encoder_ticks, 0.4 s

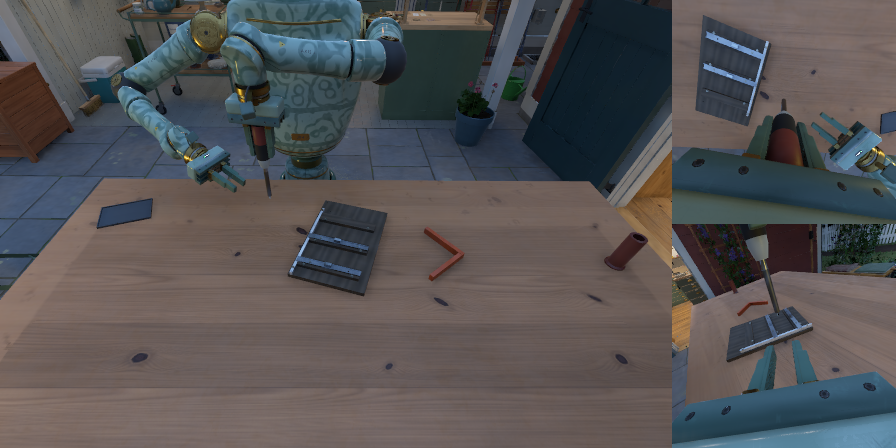R joints 23 65 -47 123 -81 14 -56, 428 -147 155, 48 82 -31, 86 -51 0, 24. L joints 103 2 -83 78 134 -121 -71, 479 -51 290, 1 0 -100, -16 -99 0, 32. Torso joints 309. Base. Camera 1135 117 690, -72 0 -69, -1 100 1
2306,2791,1514,3447,1129,2209,1406,24,3216,2065,1108,2933,3572,669,1237,32,309,0,0,2048

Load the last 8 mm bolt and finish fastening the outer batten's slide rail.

2584,2863,1406,3472,767,2590,1730,24,3150,2161,1133,2929,3509,661,1112,22,309,0,0,2048
